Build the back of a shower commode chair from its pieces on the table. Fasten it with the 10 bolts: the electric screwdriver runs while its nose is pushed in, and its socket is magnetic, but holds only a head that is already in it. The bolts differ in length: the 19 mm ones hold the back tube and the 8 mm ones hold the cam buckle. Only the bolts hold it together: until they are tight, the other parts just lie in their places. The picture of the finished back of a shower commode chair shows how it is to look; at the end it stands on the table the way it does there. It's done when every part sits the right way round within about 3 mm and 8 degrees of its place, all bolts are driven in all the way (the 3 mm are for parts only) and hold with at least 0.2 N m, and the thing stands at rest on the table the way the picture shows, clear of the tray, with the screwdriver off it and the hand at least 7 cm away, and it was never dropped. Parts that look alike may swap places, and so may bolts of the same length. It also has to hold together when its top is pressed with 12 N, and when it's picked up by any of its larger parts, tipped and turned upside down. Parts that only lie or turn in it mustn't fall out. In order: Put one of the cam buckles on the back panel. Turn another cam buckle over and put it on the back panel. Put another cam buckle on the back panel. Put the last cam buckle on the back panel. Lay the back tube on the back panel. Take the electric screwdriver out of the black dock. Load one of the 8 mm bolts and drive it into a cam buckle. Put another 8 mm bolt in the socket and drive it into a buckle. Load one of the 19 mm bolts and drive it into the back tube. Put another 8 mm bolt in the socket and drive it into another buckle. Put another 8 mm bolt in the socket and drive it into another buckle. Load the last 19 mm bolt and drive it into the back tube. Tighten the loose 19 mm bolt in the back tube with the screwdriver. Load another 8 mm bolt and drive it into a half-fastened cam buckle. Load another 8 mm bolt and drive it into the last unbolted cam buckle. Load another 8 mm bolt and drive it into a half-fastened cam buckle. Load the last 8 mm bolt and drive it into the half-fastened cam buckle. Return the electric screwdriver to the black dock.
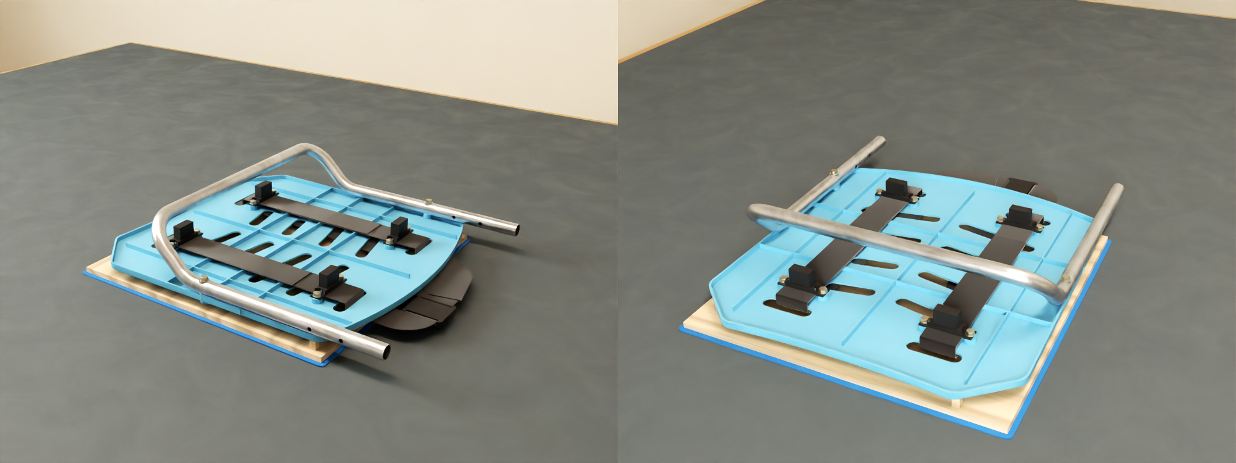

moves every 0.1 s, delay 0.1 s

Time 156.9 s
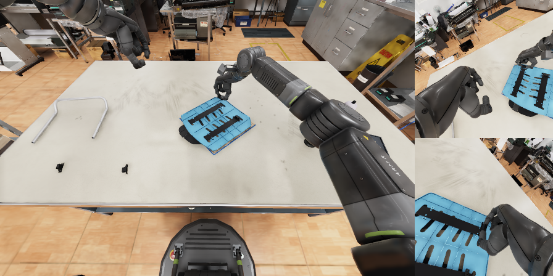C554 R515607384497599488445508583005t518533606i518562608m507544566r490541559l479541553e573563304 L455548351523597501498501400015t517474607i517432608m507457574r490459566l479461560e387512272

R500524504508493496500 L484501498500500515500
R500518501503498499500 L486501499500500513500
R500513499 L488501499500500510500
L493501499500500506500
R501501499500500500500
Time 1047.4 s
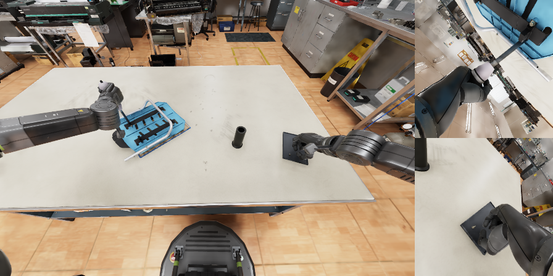C553 R590624324501600497501503600000t518536607i518558608m506544574r490540566l479540559e636551240 L390588372411512544454486412000t536437603i520464570m505466570r491469565l478471564e375550275

R495500495499535499500 L499496499
R495496497500535498500e487479541 L499493499i500490486
R495499495499536498500 L500492499
R495499495499536498500 L500492499
R495499496499535499500e480490542 L500491499r498487489
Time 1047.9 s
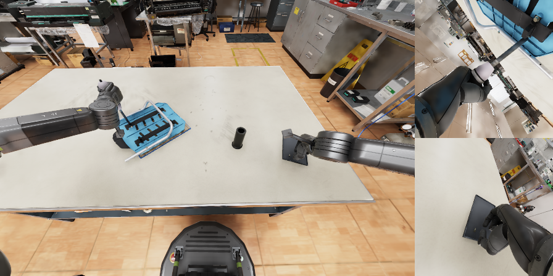C553 R588623323501600496555503584000t518536607i518558608m506544574r490540566l479540559e632543255 L390586372411511545454486412000t535437603i519464570m506466570r491469565l478471564e375549274

R495500496499535499500 L500491499
R495499496499536499500 L501490499i501490485
R495500495499536499500e478497535 L500489499
R495500496499535499500 L500489498
R495500496499535499500 L500489498
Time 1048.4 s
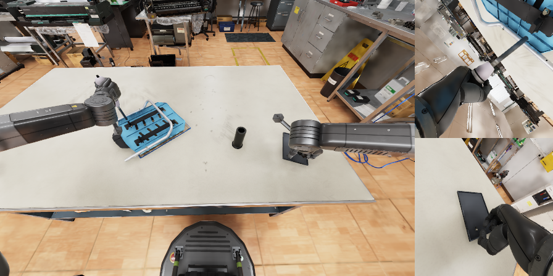C553 R585622320500600495594502535000t518536607i518558608m506544574r490540566l479540559e621539274 L390581371411511545454486412000t535437603i519464570m506466570r491469565l478471564e375547272

R495499497499535499500 L501487499
R496501496499535499500e482503521 L501489499l500488483
R496501496499535499500 L501491499
R495501496500535499500 L501491499
R496502495500534499500 L501493499499500499500
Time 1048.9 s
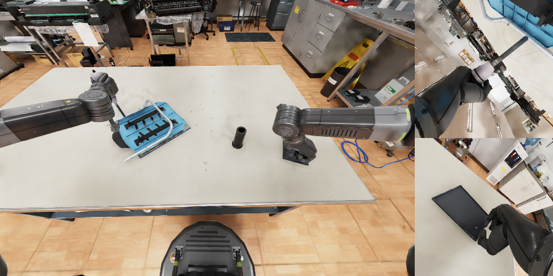C553 R583623320498600494598500478000t518536607i518558608m506544574r490540566l479540559e613542284 L390578372411511545454487412000t535437603i519464570m506466570r491469565l479471564e374546272

R497501496500526499500 L500493499
R498500498499517500500 L500494499i502490485
R494503498498508501500e486483511
R494503497498506501500e469454517 L501496499e500499501
R501499499500507499500e461440516 L501496499
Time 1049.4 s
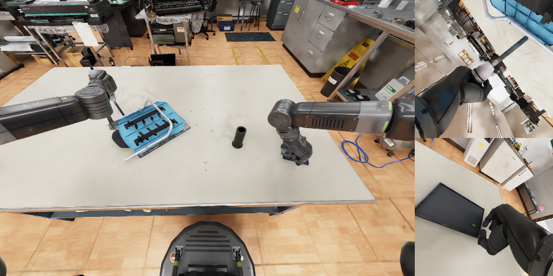C553 R580624318497600493588500452000t518536607i518558608m506544574r490540566l479540559e607536288 L390575371411512545454486412000t536437603i520464570m506466570r491469565l479471564e374545271

R505494500502507499500e473457507 Le501496501
hold
hold
R502497501
hold
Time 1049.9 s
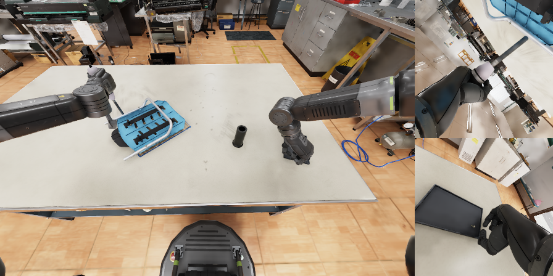C553 R582622318497600495585500447000t518536607i518558608m506544574r490540566l479540559e601525289 L390574371411512545454486412000t536437603i520464570m506466570r491469565l479471564e374544271

L500499498i501490485
hold
hold
Ll499489484
Lm499488490
hold
hold
hold
hold
hold
Lm500488489
hold
hold
Lr499487488
hold
hold
hold
hold
Li500490485
hold
hold
hold
hold
Lr498487488
Li501490485
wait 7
Ll500488483
R503501502 Li502490486
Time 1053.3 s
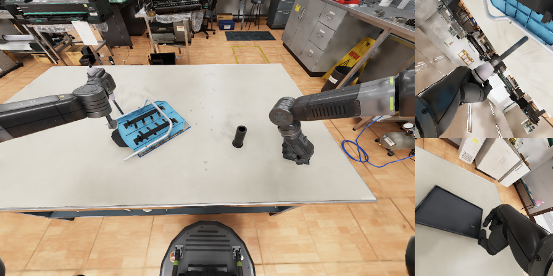C553 R582622318497600495585500447000t518536607i518558608m506544574r490540566l479540559e601525289 L390575371411512545454486412000t535437603i519464570m505466570r491469565l478471564e374544271

R506503507500501500500e505512501 Lr498487489
R508505511e508520501 Le501500501
R509507512500501500500e509523501
R507505509500501500500e506517501
R504508503 Le501500502
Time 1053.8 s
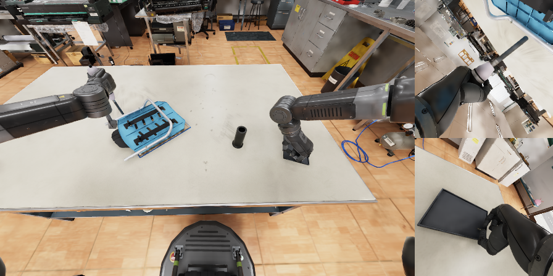C553 R585625322497600494584499446000t518536607i518558608m506544574r490540566l479540559e604533290 L390575371411512545454486412000t536437603i520464570m505466570r491469565l479471564e374545271

R501505501e504512500
R500502500
R501504498 Li501490485
R501503499
Lr499487488
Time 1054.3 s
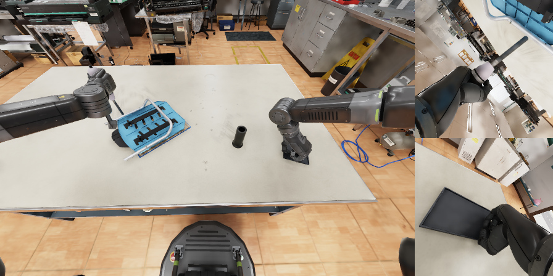C553 R585628323497600494584499446000t518536607i518558608m506544574r490540566l479540559e605536290 L390575371411512545454486412000t536437603i520464570m505466570r491469565l479471564e374544271

hold
R500500499
Rt500499500
hold
Ll499489484
hold
Ri500500499
Rt500499500
hold
Ri500500501
Rt500501501i500498501 Lr498487489
Rt500503501i501496501
Ri501495500
Rt500504500i501495500
Rt500503500i500496500
